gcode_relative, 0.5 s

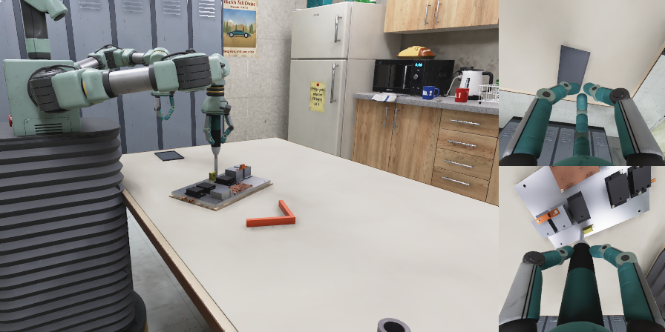R 519 -181 159, -1 1 -100, -87 49 1, 27, tips 0 -22 146, 19 10 146, -17 11 145. L 466 233 187, 0 0 -100, -75 -66 0, 8, tips 0 12 147, 10 -6 146, -11 -6 146. Base. Camera -12 -1334 421, 48 83 -27, 87 -50 1

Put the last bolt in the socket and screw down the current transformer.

T1 G91 G1 X0.0 Y0.1 Z-2.3 A0.0 B0.0 C0.0 S12.1
T2 G91 G1 X0.0 Y0.0 Z0.0 A0.0 B0.0 C0.0 S7.6
